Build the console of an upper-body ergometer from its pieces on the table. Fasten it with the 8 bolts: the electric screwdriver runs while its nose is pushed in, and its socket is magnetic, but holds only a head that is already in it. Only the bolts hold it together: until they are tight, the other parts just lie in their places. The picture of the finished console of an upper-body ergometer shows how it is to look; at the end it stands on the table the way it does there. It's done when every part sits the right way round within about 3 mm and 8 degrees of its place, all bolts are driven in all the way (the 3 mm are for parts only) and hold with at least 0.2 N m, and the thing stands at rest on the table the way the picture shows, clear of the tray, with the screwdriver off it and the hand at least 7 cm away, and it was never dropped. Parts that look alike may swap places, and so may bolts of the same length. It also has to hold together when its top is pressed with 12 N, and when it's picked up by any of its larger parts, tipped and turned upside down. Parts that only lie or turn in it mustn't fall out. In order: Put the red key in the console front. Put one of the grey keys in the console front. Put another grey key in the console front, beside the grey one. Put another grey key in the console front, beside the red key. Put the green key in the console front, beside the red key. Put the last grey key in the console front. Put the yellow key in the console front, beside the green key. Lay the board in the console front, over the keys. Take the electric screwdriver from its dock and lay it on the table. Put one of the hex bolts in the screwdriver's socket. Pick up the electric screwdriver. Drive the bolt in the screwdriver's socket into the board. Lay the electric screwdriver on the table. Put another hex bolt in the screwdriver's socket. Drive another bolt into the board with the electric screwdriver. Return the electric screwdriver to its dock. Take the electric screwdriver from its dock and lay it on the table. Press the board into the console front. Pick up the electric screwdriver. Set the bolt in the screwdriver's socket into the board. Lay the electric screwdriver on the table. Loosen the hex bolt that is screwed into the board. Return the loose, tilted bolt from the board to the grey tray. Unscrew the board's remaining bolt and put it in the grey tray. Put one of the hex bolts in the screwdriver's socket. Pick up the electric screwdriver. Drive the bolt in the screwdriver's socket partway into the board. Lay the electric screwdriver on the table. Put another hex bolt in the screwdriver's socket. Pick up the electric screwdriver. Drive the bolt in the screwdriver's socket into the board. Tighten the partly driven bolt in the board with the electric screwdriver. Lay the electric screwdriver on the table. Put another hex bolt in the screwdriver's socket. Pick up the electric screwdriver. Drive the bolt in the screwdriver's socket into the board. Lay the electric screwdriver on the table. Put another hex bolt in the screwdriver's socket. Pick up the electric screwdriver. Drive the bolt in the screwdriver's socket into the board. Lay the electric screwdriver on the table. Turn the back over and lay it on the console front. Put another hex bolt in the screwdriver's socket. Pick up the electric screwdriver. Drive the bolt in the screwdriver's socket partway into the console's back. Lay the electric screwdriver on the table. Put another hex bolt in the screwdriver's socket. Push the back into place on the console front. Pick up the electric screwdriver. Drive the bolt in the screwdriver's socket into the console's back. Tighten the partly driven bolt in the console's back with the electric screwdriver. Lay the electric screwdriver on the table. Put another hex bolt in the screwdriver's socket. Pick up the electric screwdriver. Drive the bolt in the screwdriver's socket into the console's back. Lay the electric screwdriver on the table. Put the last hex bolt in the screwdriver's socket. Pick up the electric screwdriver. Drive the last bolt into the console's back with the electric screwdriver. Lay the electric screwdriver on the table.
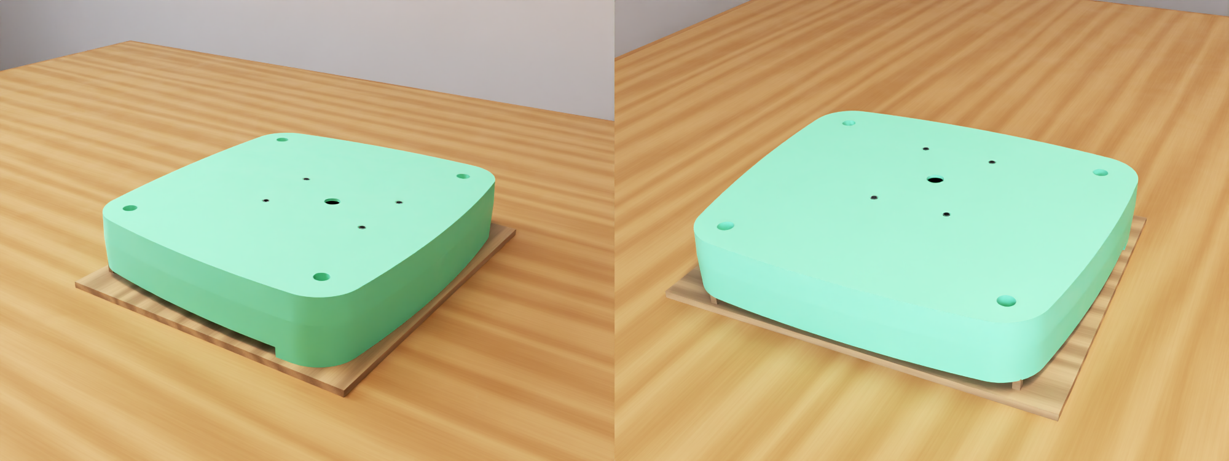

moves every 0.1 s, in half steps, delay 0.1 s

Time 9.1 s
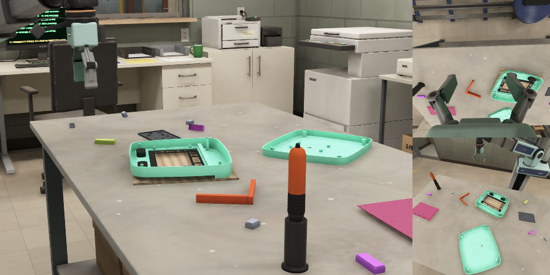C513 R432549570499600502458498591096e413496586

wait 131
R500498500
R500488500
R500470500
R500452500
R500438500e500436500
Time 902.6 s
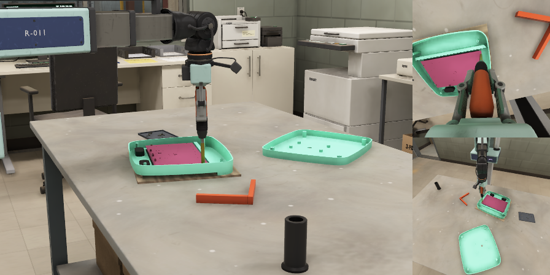C513 R495578633501600503508503400030e475518615

R506502498510500503500
R506502498511500502500
R506502498511500502500
R506502500511500502500
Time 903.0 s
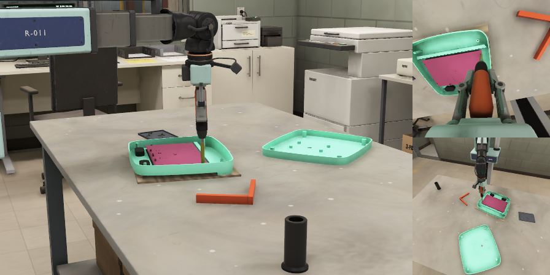C513 R495578632501600506508505400029e475518613

R508502499511500500500
R506500500
hold
R507500502
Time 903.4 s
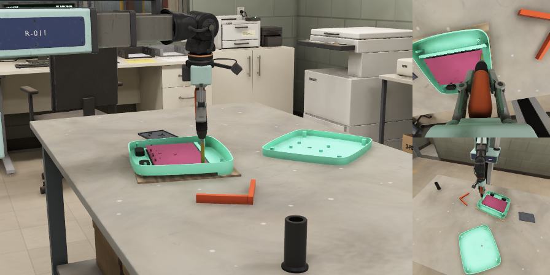C513 R495578632500600508508508401030e475519611

R507502502
hold
R505500502
R505500502
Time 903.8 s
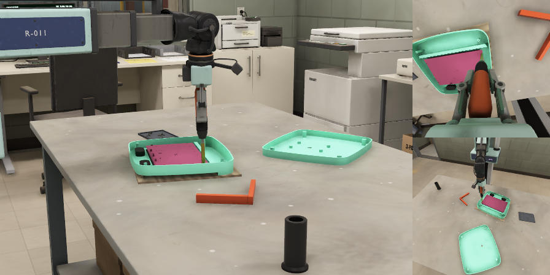C513 R495578632500600508508508401030e475519611

hold
hold
hold
hold
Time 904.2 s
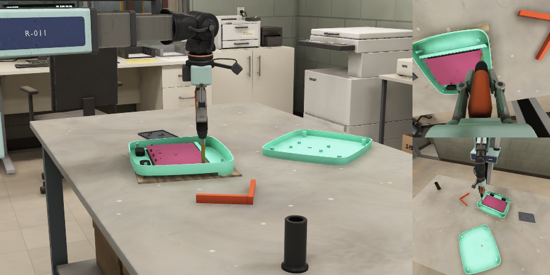C513 R495578632501600508508508401030e475519611

hold
hold
hold
hold
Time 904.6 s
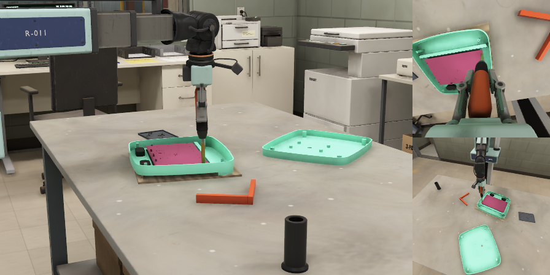C513 R495578632500600508508508401030e475519611

hold
hold
hold
hold
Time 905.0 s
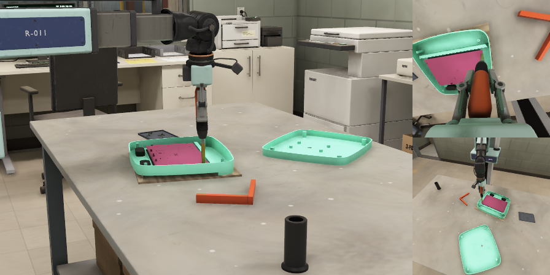C513 R495578632501600508508508401030e475518611

hold
hold
R503502501
R503504501
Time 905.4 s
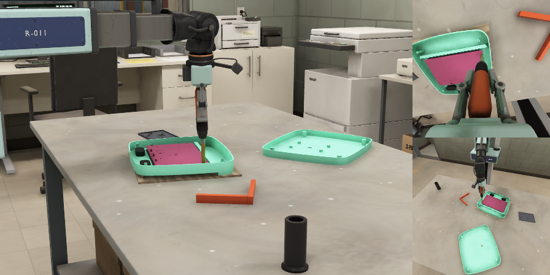C513 R495578632501600508508508401030e475518611

R503502501
hold
hold
hold
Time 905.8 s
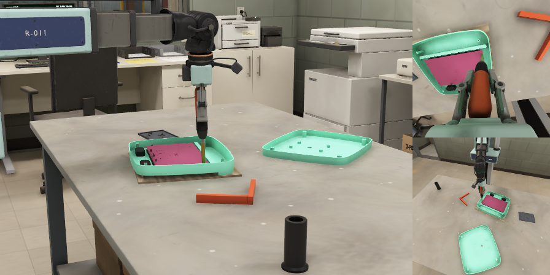C513 R495578632501600508508508401030e475518611

hold
hold
hold
R503504501
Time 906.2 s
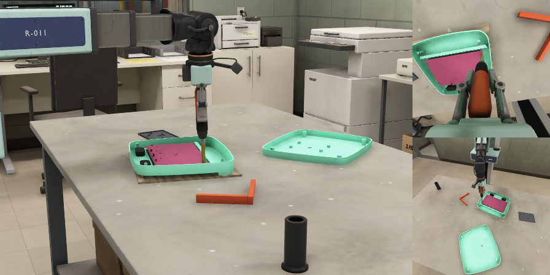C513 R496578632502600508508508401030e475518611

R503504501
hold
hold
hold
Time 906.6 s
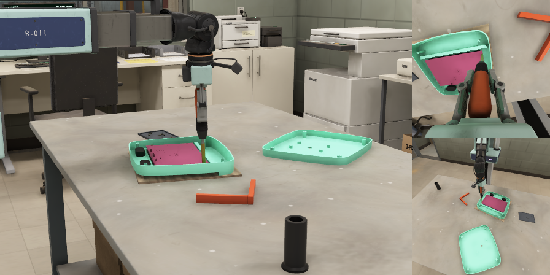C513 R496578632502600509508508401030e475519611

hold
hold
hold
hold
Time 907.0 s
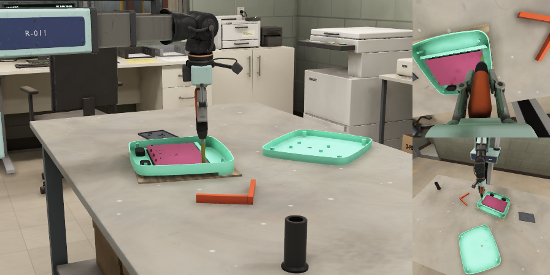C513 R496578632502600509508508401030e475519611

R501502502
hold
hold
hold
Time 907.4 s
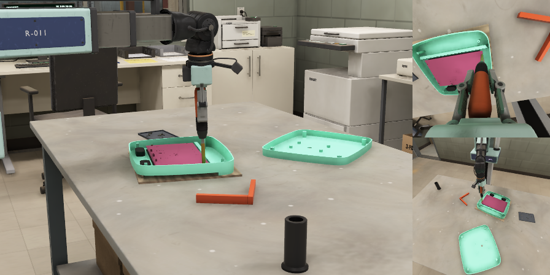C513 R496578632502600508508508401030e475518611

hold
hold
hold
hold
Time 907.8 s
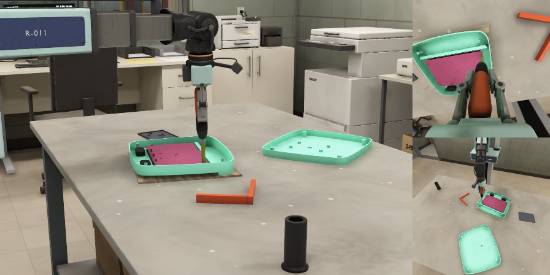C513 R496578632502600508508508401030e475518611

R500504500
R500502500
hold
hold
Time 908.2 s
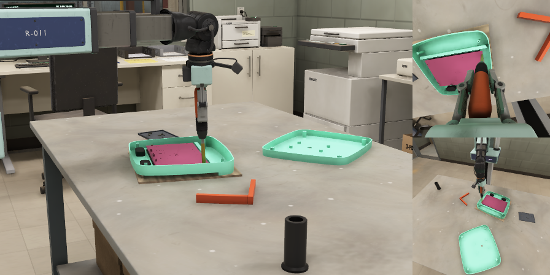C513 R496578632502600508508508401030e475519611

R501502502
R500502504
R500504506504498505500
R501504508501498504500
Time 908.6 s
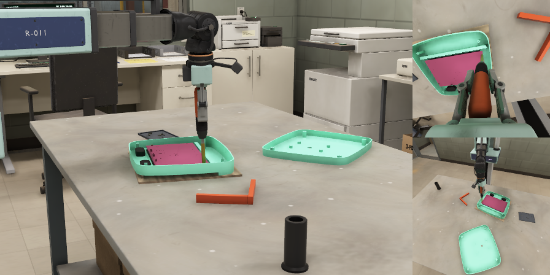C513 R496578632502600508508508401030e475518611

R502504510500500504500
R502502510499500503500
R502504510500500504500
R502504510499500503500
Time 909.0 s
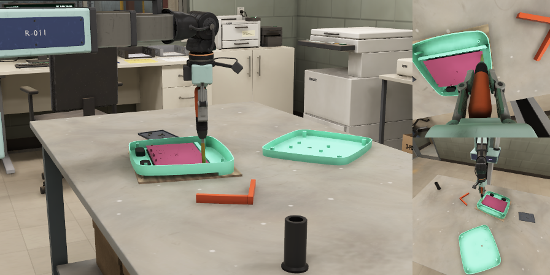C513 R496578633501600505508504400029e475518614

R502504510
hold
R500504506
hold
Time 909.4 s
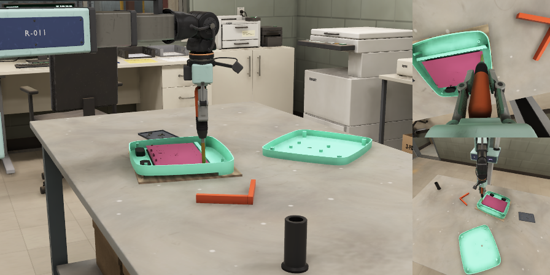C513 R496578634502600502508502400029e476518616

hold
hold
hold
hold
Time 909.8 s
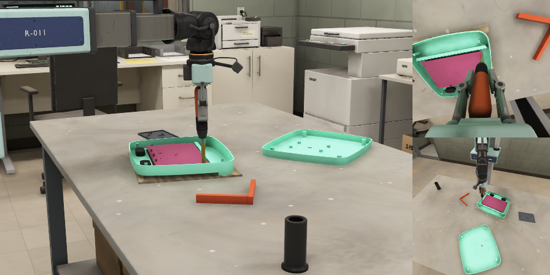C513 R496578634502600502508502400030e475519616

hold
R500506504
R500504504
R501506504
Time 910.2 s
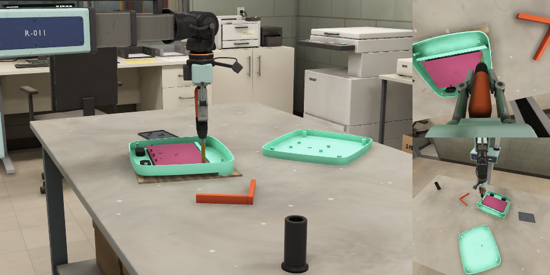C513 R496578634502600502508502400030e475519616

R500504504
hold
R501504504
hold
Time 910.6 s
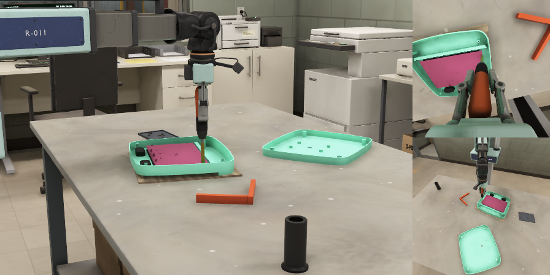C513 R496578634500600500509500400030e476518618

hold
hold
hold
hold
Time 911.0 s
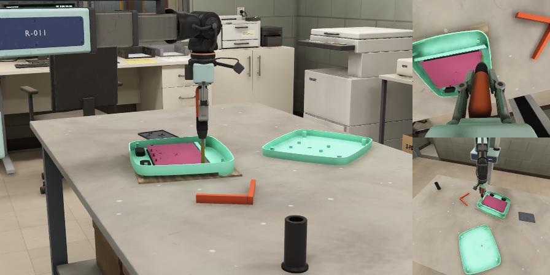C513 R496578634500600500508500400030e477519618

hold
hold
hold
hold
hold
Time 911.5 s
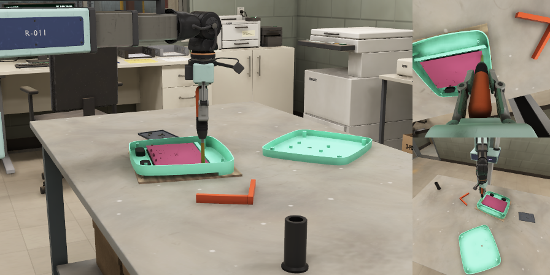C513 R496578634500600499508499400030e477519618

hold
hold
hold
hold
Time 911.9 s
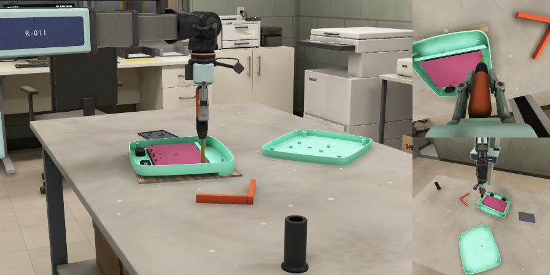C513 R496578634500600500508500400030e477519618

hold
hold
hold
hold
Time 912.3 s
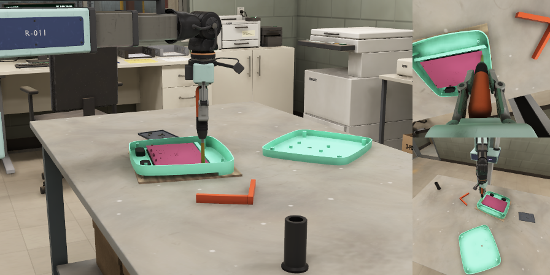C513 R496578634500600499508500400030e477518618

hold
hold
R498502501
hold
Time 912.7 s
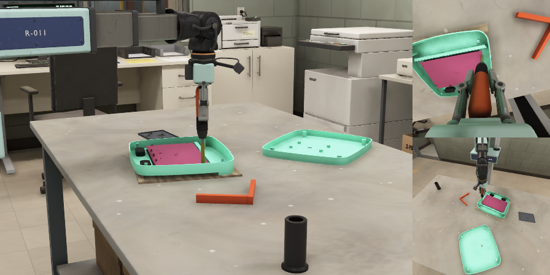C513 R496578635500600500508500400029e477518618

hold
hold
hold
hold
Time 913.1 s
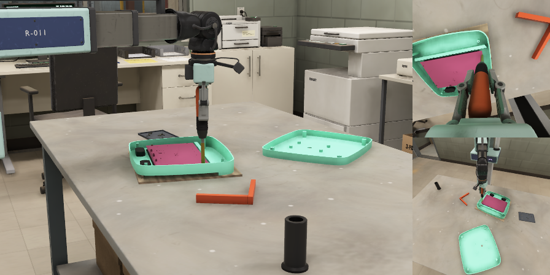C513 R496578634500600500508500400030e477518618

hold
hold
hold
hold
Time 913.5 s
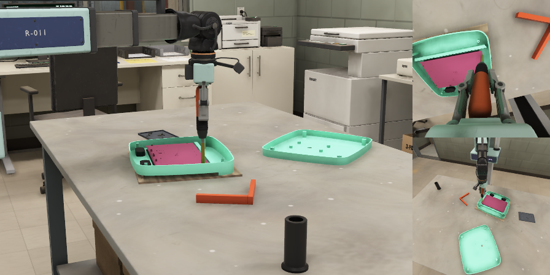C513 R496578634500600500508500400030e477518618

hold
hold
hold
hold
